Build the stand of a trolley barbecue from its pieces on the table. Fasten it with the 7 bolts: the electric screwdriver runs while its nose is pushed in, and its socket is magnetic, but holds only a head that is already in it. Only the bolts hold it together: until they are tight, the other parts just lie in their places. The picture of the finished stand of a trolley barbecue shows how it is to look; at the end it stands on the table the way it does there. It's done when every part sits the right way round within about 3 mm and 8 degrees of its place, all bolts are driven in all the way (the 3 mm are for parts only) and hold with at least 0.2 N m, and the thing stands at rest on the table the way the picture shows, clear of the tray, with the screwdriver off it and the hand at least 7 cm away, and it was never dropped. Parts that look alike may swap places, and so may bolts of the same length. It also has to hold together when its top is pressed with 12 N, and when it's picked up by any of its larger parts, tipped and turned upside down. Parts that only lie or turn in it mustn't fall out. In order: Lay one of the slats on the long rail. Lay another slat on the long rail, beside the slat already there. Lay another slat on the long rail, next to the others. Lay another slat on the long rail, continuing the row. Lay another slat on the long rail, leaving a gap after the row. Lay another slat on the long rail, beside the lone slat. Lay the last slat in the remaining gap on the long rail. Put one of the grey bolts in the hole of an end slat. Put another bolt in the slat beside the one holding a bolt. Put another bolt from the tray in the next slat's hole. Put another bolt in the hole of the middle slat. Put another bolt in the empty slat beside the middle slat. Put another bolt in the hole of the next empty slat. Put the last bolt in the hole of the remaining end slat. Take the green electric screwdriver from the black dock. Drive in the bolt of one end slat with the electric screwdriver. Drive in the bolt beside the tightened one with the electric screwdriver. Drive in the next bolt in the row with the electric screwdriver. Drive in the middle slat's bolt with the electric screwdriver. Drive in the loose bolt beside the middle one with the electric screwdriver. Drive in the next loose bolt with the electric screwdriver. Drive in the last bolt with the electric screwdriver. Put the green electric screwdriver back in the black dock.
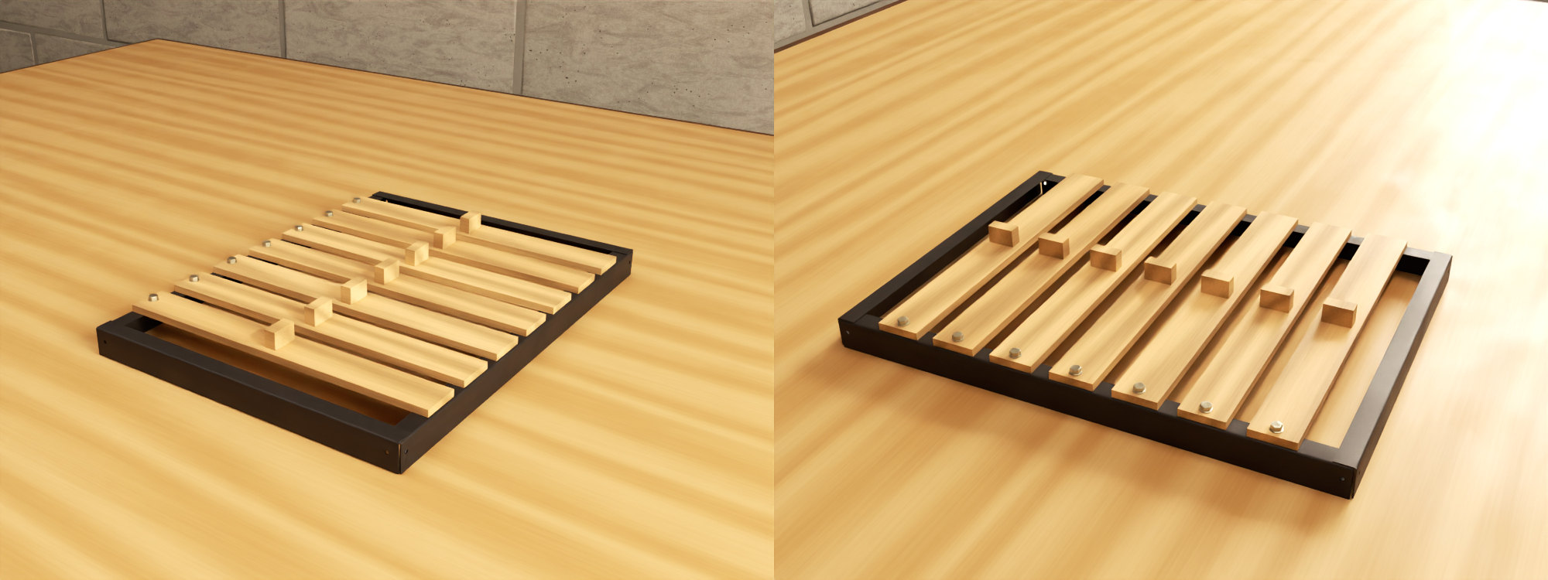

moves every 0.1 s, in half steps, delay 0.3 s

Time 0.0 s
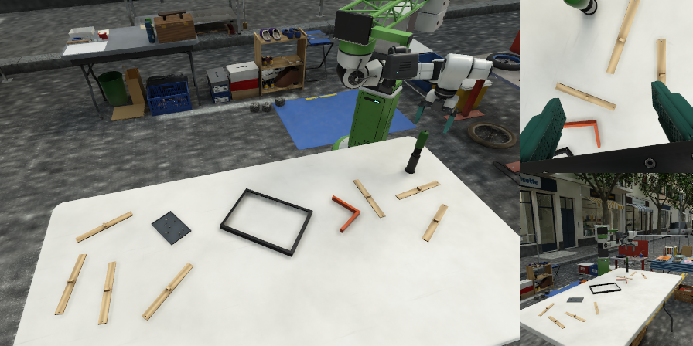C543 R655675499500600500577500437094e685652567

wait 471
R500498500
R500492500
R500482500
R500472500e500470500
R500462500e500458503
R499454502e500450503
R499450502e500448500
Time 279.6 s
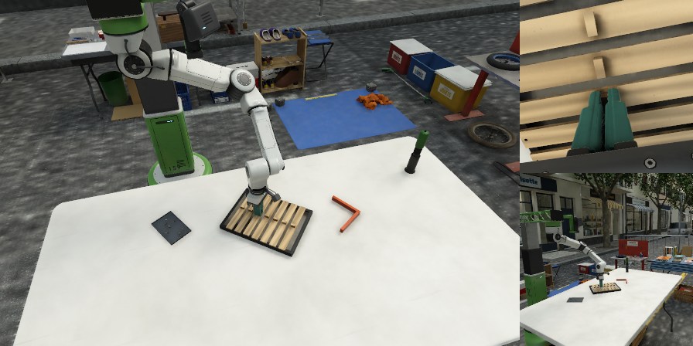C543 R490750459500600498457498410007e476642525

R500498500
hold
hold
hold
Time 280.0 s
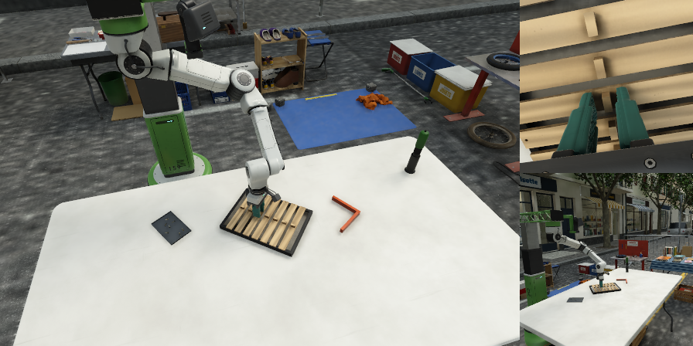C543 R490751460500600498457498410024e476642525

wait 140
R499490502501500498500
R500478503504500498500
R500460500
R498450499
R497456500
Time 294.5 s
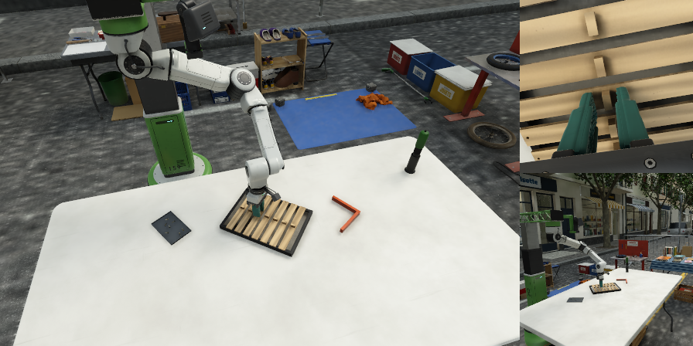C543 R490749460501600498457499410024e476641525

R499470502
R500484500
hold
hold
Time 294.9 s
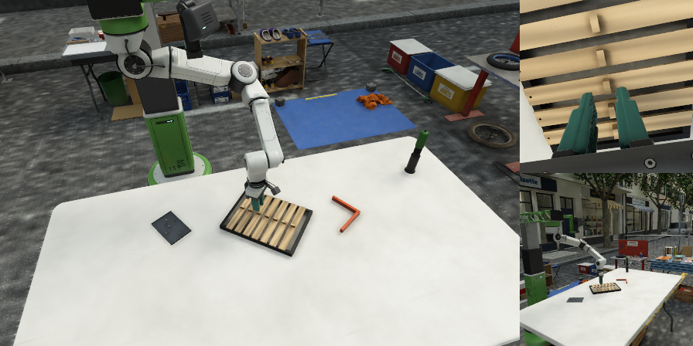C543 R490740460501600499457500410024e478635527

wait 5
B499501500
B494503500
B485507500
B476512500
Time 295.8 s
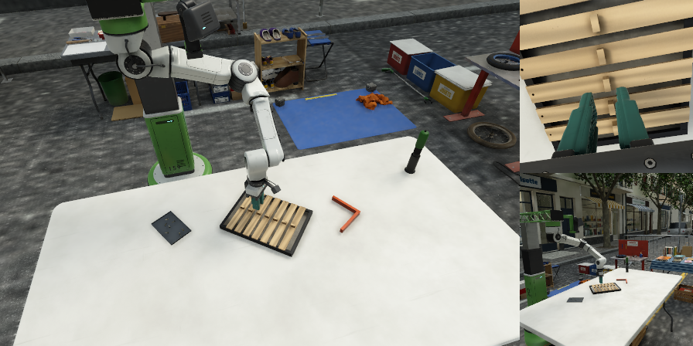C543 R490739460501600499457500410024e478634527

B469515500
B464518501
B460520501
B458521500
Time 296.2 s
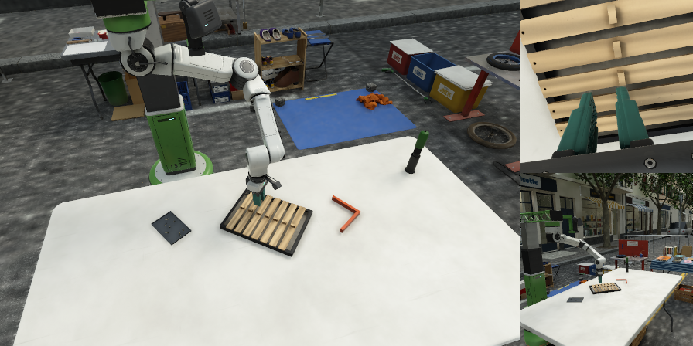C543 R491739465501600499457500410024e480634534

B459521500
B462519501
B467516501
B474513500
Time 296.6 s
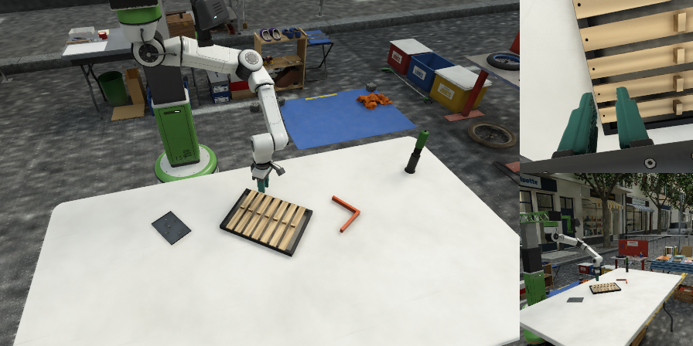C543 R496739486501600499457500410024e484634553

B482509500
B491505500
hold
hold
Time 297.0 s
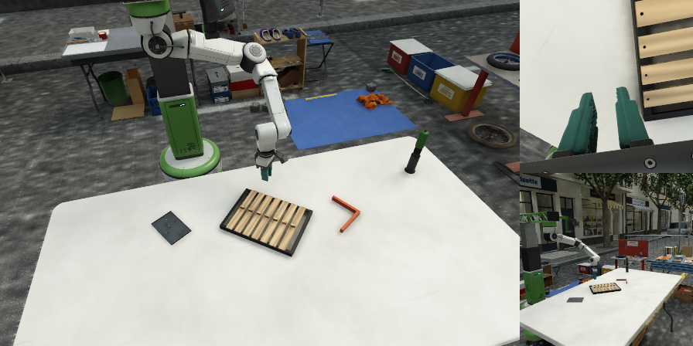C543 R500739501501600499457500410024e487634569

hold
hold
hold
hold
